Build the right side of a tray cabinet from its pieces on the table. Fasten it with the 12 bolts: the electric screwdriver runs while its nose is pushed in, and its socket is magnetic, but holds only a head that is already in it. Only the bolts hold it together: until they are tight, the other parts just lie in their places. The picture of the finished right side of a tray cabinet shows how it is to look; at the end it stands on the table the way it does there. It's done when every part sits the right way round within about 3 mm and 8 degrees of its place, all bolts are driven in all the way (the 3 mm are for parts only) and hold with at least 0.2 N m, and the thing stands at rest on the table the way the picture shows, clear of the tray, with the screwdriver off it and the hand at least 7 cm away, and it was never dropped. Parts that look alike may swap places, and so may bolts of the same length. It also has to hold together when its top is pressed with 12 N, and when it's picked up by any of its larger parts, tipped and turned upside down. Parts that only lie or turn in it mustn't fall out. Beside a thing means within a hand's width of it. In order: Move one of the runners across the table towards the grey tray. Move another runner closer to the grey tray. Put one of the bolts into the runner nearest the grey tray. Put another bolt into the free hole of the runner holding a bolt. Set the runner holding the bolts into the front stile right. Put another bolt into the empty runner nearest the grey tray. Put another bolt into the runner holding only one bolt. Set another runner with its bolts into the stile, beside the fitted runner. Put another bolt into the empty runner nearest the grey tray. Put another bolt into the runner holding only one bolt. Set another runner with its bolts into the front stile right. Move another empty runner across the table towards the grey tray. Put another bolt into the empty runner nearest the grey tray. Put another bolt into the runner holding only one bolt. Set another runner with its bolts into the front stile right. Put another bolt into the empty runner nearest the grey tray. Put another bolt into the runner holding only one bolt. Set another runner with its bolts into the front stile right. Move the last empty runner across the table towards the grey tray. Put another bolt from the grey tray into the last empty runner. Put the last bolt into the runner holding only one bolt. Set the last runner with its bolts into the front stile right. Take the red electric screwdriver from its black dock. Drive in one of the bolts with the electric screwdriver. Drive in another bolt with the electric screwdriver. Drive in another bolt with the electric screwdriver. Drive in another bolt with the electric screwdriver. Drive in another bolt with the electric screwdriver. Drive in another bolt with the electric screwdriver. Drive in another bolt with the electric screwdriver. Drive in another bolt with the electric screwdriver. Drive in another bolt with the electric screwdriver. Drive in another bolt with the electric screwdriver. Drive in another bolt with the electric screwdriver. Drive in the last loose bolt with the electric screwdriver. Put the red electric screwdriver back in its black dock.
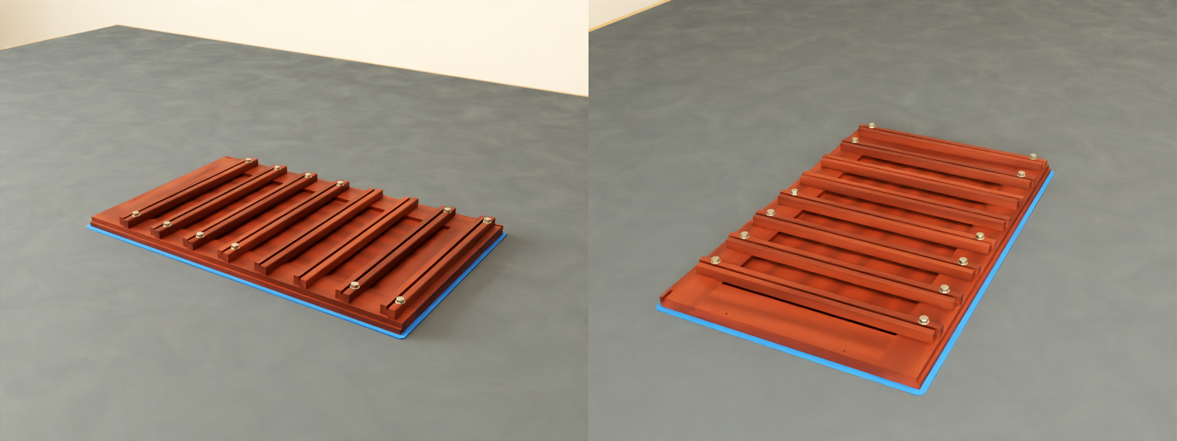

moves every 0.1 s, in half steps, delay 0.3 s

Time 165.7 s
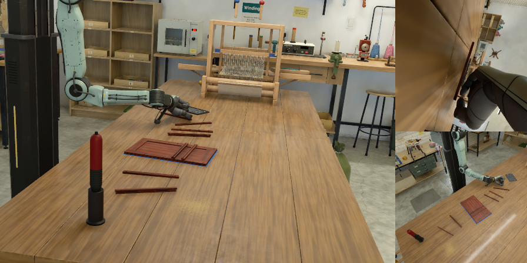C516 R502640789587543525473500596000t522542628i525571630m507552589r487549580e377606741

R532486572496490548500t500499500
R532490577493492551500t500498500i500502500
R529496577492494552500i500501500
R526498577490496551500i500502500
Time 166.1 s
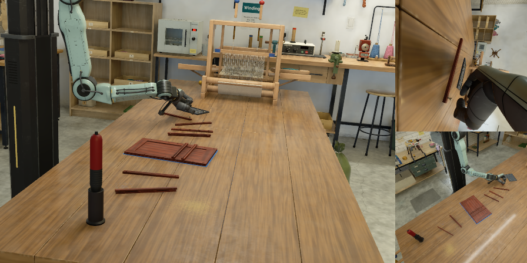C516 R504636797577558527470496595001t522542628i525571630m507552589r487549580e388605742

R521498574486498546500
R518498571483500543500
R514496564482502539500
R510494554484502532500
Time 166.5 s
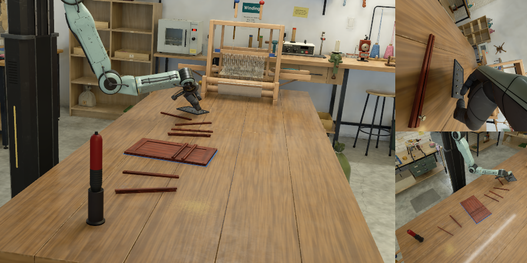C516 R510636814548584525468490594003t522540628i524572630m507552589r487549580e413597751

R509494547485504528500
R507496543485504525500
R506500536488502520500
R505502528490502515500
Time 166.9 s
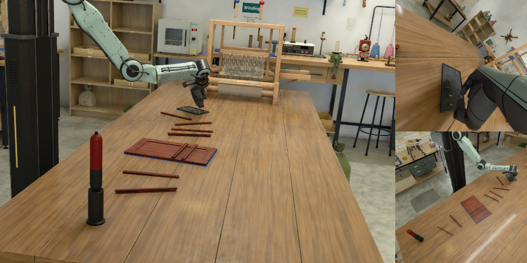C516 R512637829519598511472495596004t522540628i524573630m507552589r487549580e436579765

R505504526491504514500
R502506523491502511500
R500518511
R498524504
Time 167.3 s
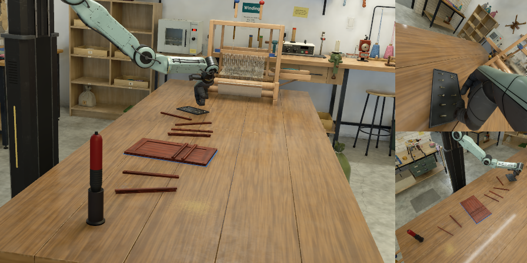C516 R513637836504600501474500597004t522540628i524573630m507552589r487549580e446565774

hold
R501502501
hold
hold
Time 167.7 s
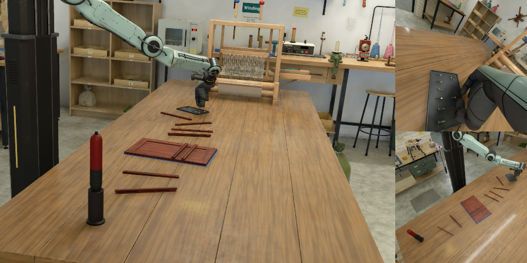C516 R512641838500600498475502597004t522540628i524573630m507552589r487549580e450558777

hold
hold
hold
hold
hold
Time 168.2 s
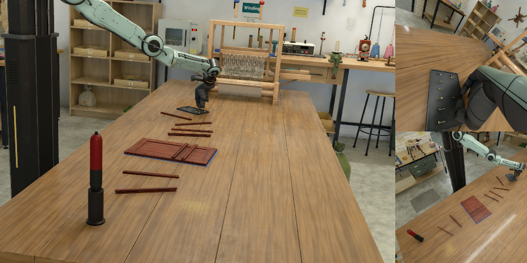C516 R512641838500600498475502597004t522540628i524573630m507552589r487549580e450558777

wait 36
R493504498
R485508495
R480512494
R485512495500502503500
R493514498
R499516499500500500500
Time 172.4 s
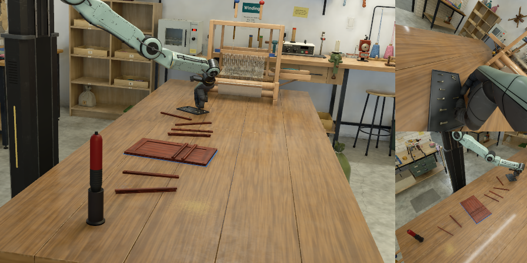C516 R511642838500600498475502597004t522540628i524573630m507552589r487549580e448561776

R499510499
hold
hold
R500502500
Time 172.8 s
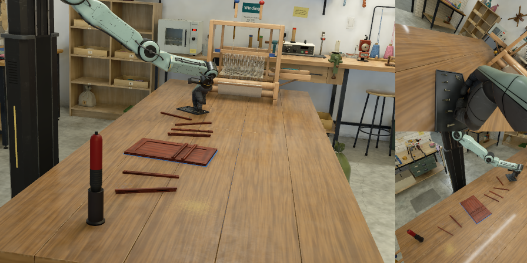C516 R509645837499600498475502597004t522540628i524573630m507552589r487549580e446564775

Ri499500501
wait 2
Rt500502500i500499501
Rt500501500
Rt500503499i500497499m500500498r500500498
Rt501505498i501495498m501500496r500500496
Rt501506498i501495498
Rm500500496r500500496
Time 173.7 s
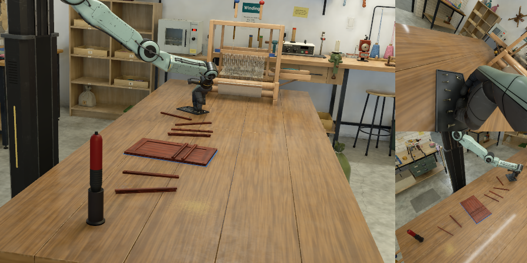C516 R509645837499600498475502597002t522541628i524572630m507552589r487549580e446564775

Rt500501500i500499500m500500496r500500497
Rt499502500i500498500m500500496r500500497
Rt499500501i500499501m500500496r500500497
Rt500502500i500498500m500500496r500501497
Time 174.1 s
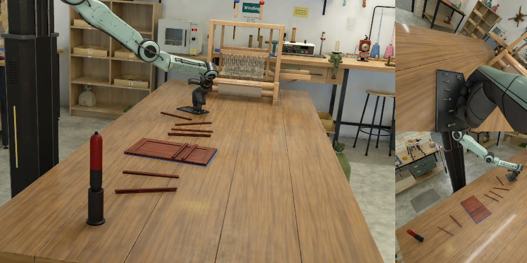C516 R509645837499600498475502597000t523546626i525567628m508552585r487549576e446564775

Rt500503499i500497499r500501497
Rt500504499m500500497r500501497
Ri500497499m500501497r500501497
hold
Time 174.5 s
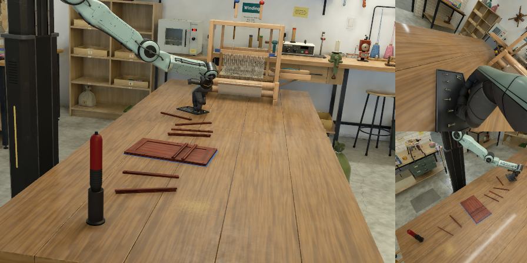C516 R509645837499600498475502597000t523547627i525565629m508553579r487549571e446564775

Rm500501499r500502499
Rt501503499i501496499
R500498500
R500496500
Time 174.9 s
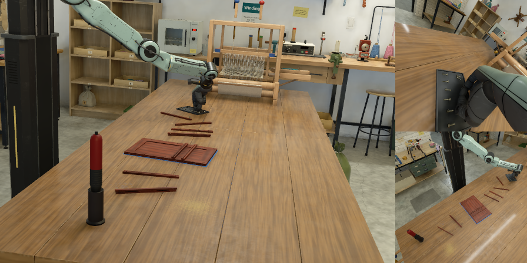C516 R509645837499600498475502597000t522549627i525565629m508553576r487551568e446564775

R500494500t500504498
R500494500t500505498
R500494500i500496498
hold
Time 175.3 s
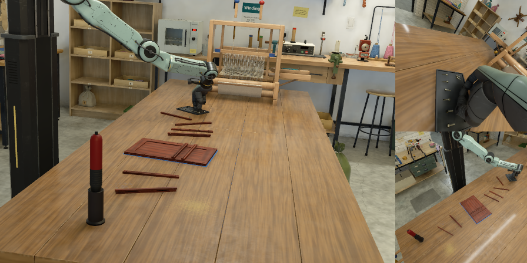C516 R509645837499600498475502597000t523548627i526564630m508554576r487552568e446564775

hold
hold
Rt501504498
hold
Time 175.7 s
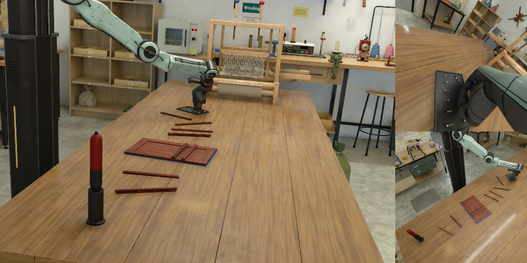C516 R509644837500600498475502597000t522549628i525564630m508554576r487552568e446564775

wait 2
R499496499
R496488498
R486480494500496503500
R464474485498490507500
R440476475496486510500
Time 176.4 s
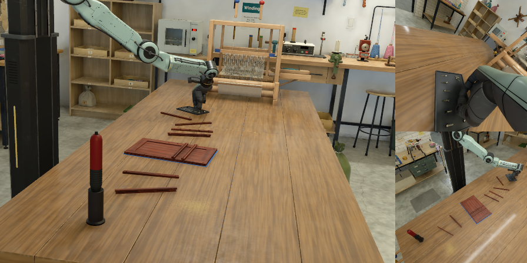C516 R509643837499600498475502597000t522549628i525564630m508554576r487552568e446565775

R423482468495482513500
R415490465495478515500
R413504464493478515500
R417516465493478515500
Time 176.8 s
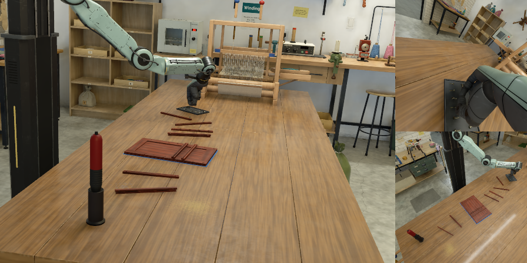C516 R499638833495600496468502595000t522549628i525564630m508554576r487552568e440573772

R429526469494480514500
R444530473494486511500
R466532482496492507500
R485526493498496504500t501503499i501497499
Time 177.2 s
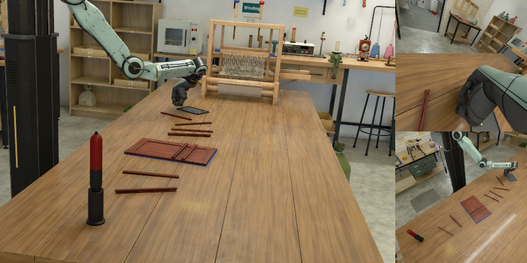C516 R480639825487599491452502588000t522549628i525564630m508554576r487552568e430582769

R496514498t500501500i500499500
R500504500t500499500i500501500
hold
Rt500498500i500502500
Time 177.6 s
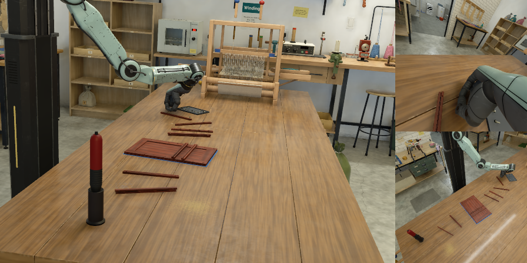C516 R474645822483598488447502585000t522549628i525564630m508554576r487552568e426586767

Rt500498500i500503500m500500501r500499501
Rt500496500i499505500m500499506r500498505
Rt500496500m500498509r500499506
Ri499503501m500498509r500499506
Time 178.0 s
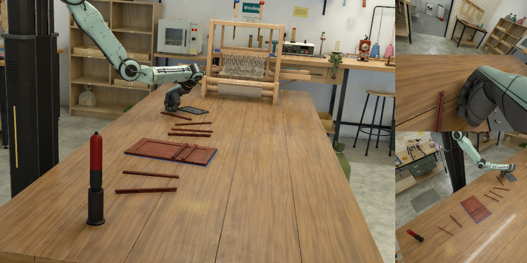C516 R474646822483598488447502585000t522547628i525565630m508554576r487552568e427585767

R500500500t500498501m500500507r500499506
Rm500501504r500498505
Rr500499504
Rm500500502
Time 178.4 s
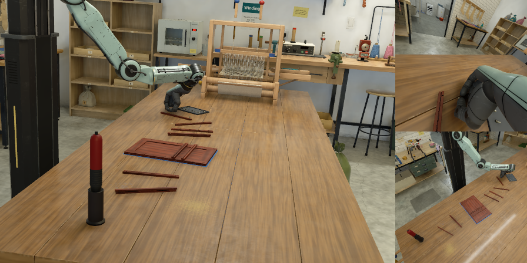C516 R474646822483598488448502585000t522543628i524570630m508551585r487550574e427585767

R501498501
R503496503
R506498503
R506498503
R503498503
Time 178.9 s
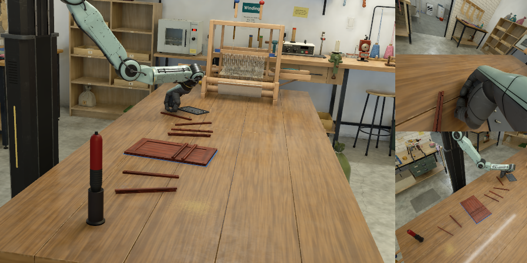C516 R474645822483598488448502585000t522542629i524570631m508552589r487549579e427585768

R501500501
hold
hold
hold
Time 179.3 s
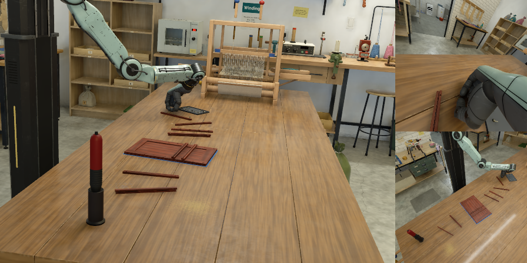C516 R475645823483598488447502585000t522542629i524570631m508552589r487549579e428584768

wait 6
R500502500
R500504500
R500504500
hold
R499502499
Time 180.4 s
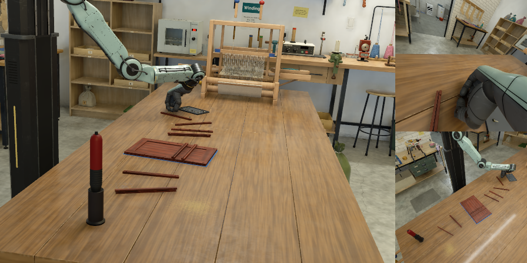C516 R475646823483598488448502585000t522542629i524570631m508552589r487549579e428584768

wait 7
R500500500500498500500
R500500500500490500500
R499498501500482500500t501500500
R500496503500478500500
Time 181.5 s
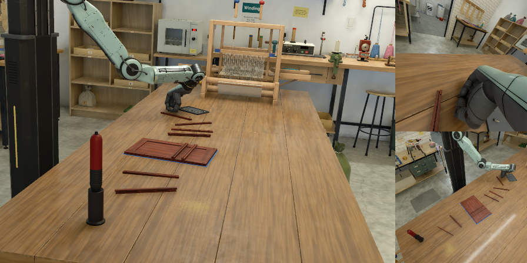C516 R475646823483598488447502585000t522543629i524570631m508552589r487549579e428584768

R500496503500484500500
hold
R499500499500498500500t499500500
hold
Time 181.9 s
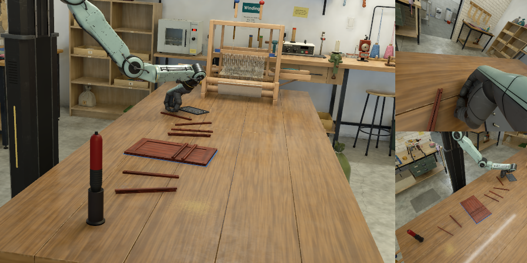C516 R475646823485598486438502578000t523543629i524570631m508552589r487549579e430581771

hold
hold
hold
hold
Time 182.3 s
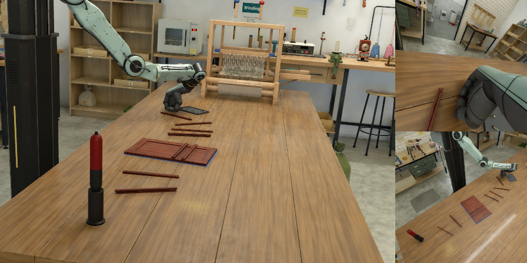C516 R475645823485598485435502576000t522543629i524570631m508552589r487549579e431581771

hold
hold
hold
R500504500
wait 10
Rt500502500i500497500
Rt500502499i500498499m500501499
Ri501497499m500500497r500500497
Rt500502499m500500496r500500496
Rm500500496
Rm500500496r500500497
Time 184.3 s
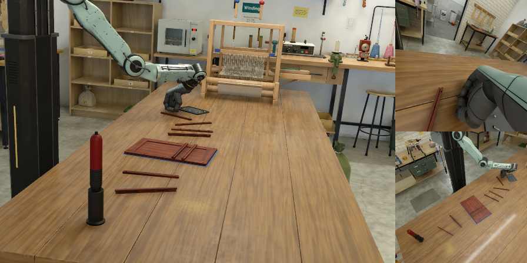C516 R475646823485598485435502576000t522544629i524569631m508552589r487549579e431581771

Ri500499500m500500497r500501497
Rt501501500m500500498
hold
hold
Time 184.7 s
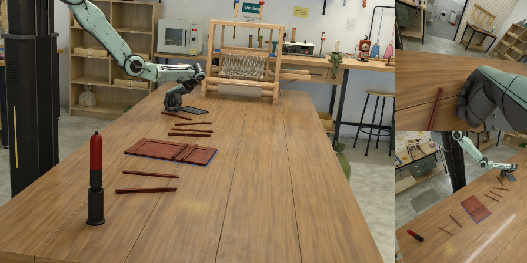C516 R475646823485598485435502576000t522546628i525567630m508552584r487549575e431581771

Rt500501500i500499500m500500499
hold
hold
Rt500501500i500498499
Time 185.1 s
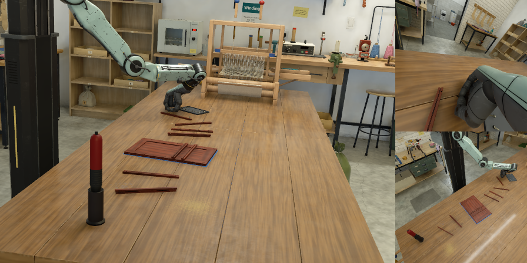C516 R475646823485598485435502576000t523546628i525567630m508552582r487550573e431581771

hold
hold
hold
Rt500502499
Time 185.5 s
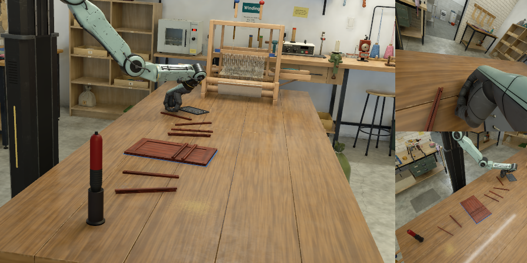C516 R475646823485598485435502576000t523546628i525566630m508552582r487550573e431581771

hold
hold
hold
hold
hold
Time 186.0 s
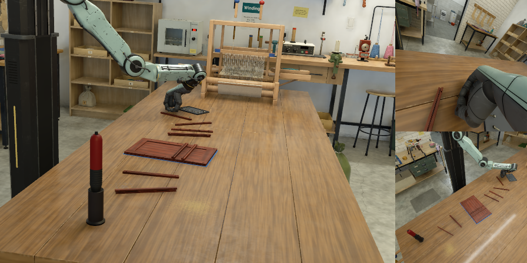C516 R475646823485598485435502576000t522546628i525566630m508552581r487550573e431581771

hold
R501492499
R500478497
R496472493506500494500
R492476488517498486500
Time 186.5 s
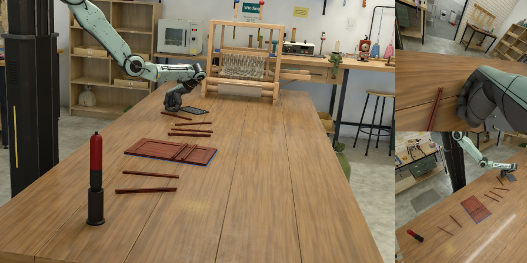C516 R475646823485598485435502576000t522546628i525566630m508552581r487550573e431581771

R490480484525496479500
R488482481529494475500
R485484478533492474500
R482488476535492470500
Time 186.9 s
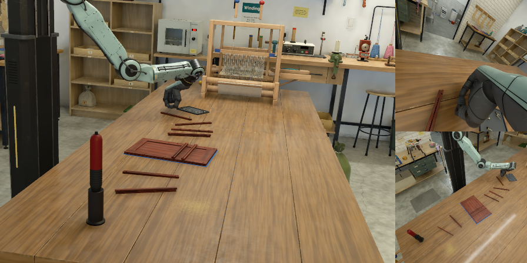C516 R474640821493600494435500576000t522546628i525566630m508552581r487550573e427585768

R479494473536494463500
R475502474536494457500
R478508477534494460500
R482514481525494468500
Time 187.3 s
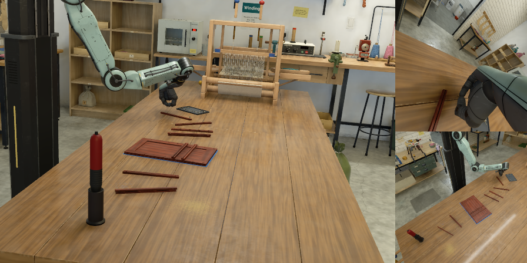C516 R472637817515597519431496572000t522546628i525566630m508552581r487550573e413596757

R490520490515496481500t499501500
R496520496
R499512499501500499500
hold
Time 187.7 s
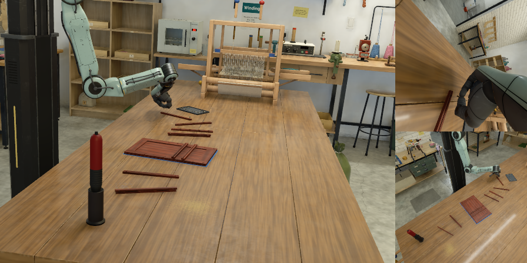C516 R468639813538583541427500568000t522546628i525566630m508552581r487550573e391604747

hold
hold
hold
hold
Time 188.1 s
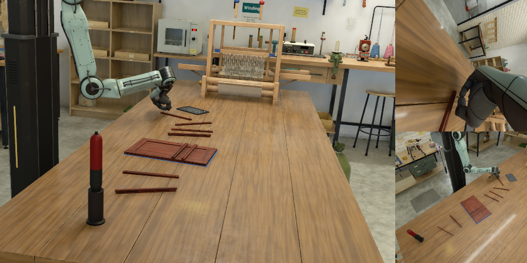C516 R468640813539582542427500568000t521546628i525566630m508552581r487550573e390604746

hold
hold
Rt501502499
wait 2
R497504500
R496506501
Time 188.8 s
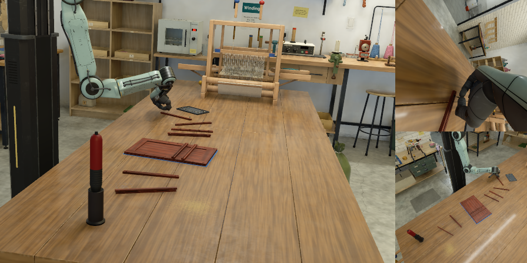C516 R468640813539582542427500568000t522546628i525566630m508552581r487550573e391604746

R499504501
R500502500
hold
hold
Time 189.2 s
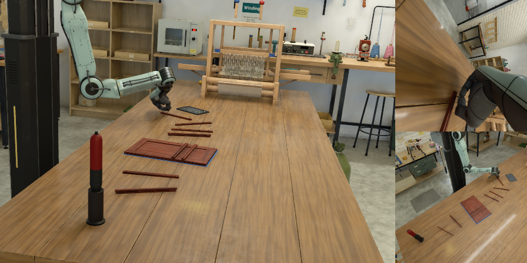C516 R468641813539582542427500568000t522546628i525566630m508552581r487550573e390604746

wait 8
R503500500
hold
hold
hold
hold
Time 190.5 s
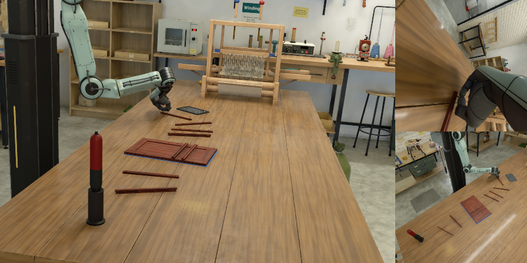C516 R468641813539582542427500568000t522546628i525566630m508552581r487550573e390604746

hold
hold
hold
Rt500501500
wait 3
R500502500
R500504500t500502499
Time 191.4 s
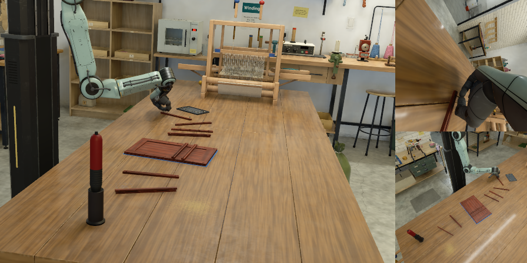C516 R468641813539582542427500568000t522546628i525566630m508552581r487550573e390604746

hold
hold
hold
hold
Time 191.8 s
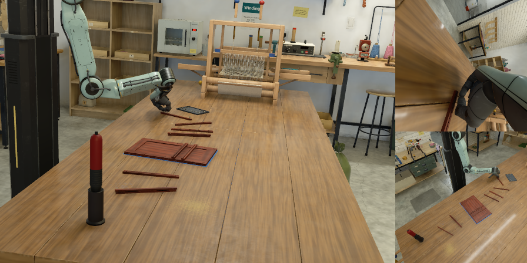C516 R468642813539582542427500568000t522547628i525566630m508552581r487550573e390604746

hold
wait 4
R499500499504500496500
R497500497510500490500
R496502496513500488500
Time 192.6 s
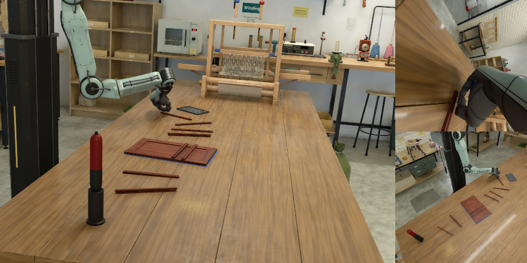C516 R468642813539582542427500568000t522547628i525566630m508552581r487550573e390604746

R497500497514500486500
R497500497516500485500
R497502497519500482500
R496502496522500479500
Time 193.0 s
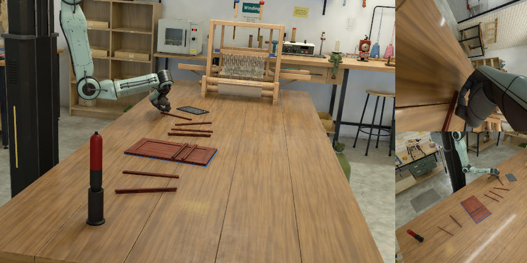C516 R468642813543577547427500568000t522547628i525566630m508552581r487550573e387605745

R496502496522500479500
R496502496522502479500
R497502497520502478500
R497502497516500482500
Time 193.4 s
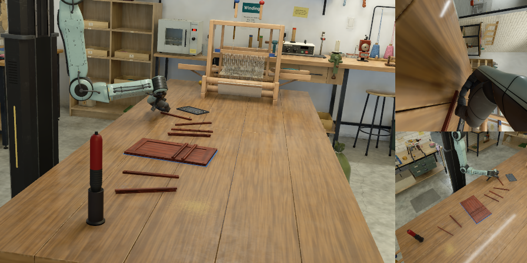C516 R468641813554561558427500568000t522547628i525566630m508552581r487550573e377606742

R499504499509500492500
R500502500503500497500
hold
hold
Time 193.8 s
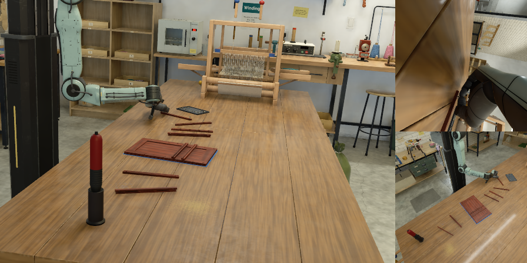C516 R467641813561546565427500569000t522547628i525566630m508552581r487550573e373606741

hold
hold
hold
Rt500501500
